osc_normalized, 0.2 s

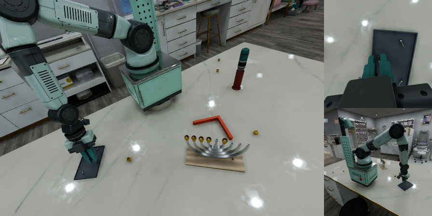R 186 -419 802, 26 -6 -96, -23 -97 0, 11. Camera 637 -253 1330, -67 29 -68, 51 84 -15

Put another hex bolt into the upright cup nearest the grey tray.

[-0.006, 0.003, -0.018, -0.048, -0.222, 0.000, 0.76]
